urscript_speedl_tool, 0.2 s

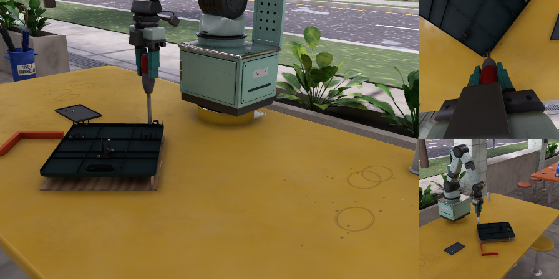R -162 279 1118, 0 100 -1, -76 0 65, 35. Camera 479, 1 39 92, 100 -2 0

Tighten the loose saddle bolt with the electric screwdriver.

speedl(in_tool([0.000, 0.001, 0.003, 0.00, 0.00, 0.00]), a=5)
rq_move(186)
